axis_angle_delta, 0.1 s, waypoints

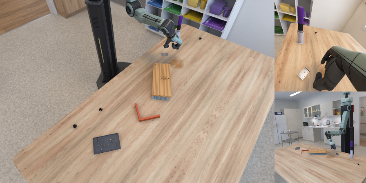R 495 -199 108, -23 13 -96, 89 44 -15, 21, tips 22 28 129, 22 84 131, 8 53 89, -13 48 80. Base. Camera 437 -1346 945, -11 62 -78, 98 18 0

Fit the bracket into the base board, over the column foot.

position: -2.3 -0.1 -2.9; rotation: -0.08 -0.47 -0.88 8.5; gripper: 0.9; thumb: 0.0 0.9 0.0; index: 0.1 -0.8 0.0; middle: 0.0 0.0 0.0; ring: 0.0 0.0 -0.1
base: 0.0 0.0 0.1
